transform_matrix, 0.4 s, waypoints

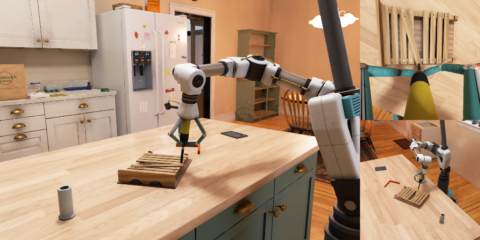R 564 237 109, 22 -6 -97, 0 -100 6, 20, tips 0 -17 166, 15 7 166, -14 7 165. Base. Camera -166 1018 446, 68 -71 -20, -72 -69 -1
matrix: 0.976 0.004 0.218 0.564 0.017 -0.998 -0.057 0.237 0.218 0.059 -0.974 0.109; gripper: 0.020; thumb: 0.000 -0.017 0.166; index: 0.015 0.007 0.166; middle: -0.014 0.007 0.165
base: 0.000 0.000 0.000

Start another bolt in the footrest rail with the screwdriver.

matrix: 0.989 0.008 0.145 0.569 0.014 -0.999 -0.042 0.236 0.145 0.044 -0.988 0.109; gripper: 0.005; thumb: 0.000 0.006 0.150; index: -0.010 -0.011 0.144; middle: 0.005 -0.004 0.151
